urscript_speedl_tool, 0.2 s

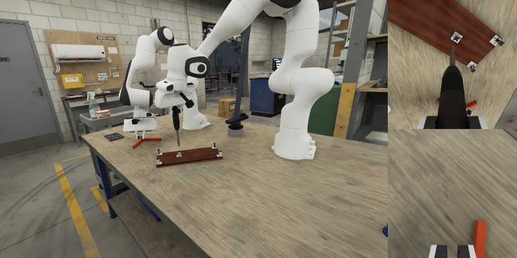R -337 347 1009, -1 84 -54, -100 1 4, 10. L -97 172 836, -16 97 17, -74 0 -67, 28. Camera 1168, -2 30 95, 100 7 0

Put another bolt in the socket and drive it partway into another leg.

speedl(in_tool([-0.119, 0.178, -0.061, -0.14, -0.43, 0.25]), a=5) # right
rq_move(223) # right
speedl(in_tool([0.000, 0.000, 0.000, 0.00, 0.00, 0.00]), a=5) # left
rq_move(255) # left
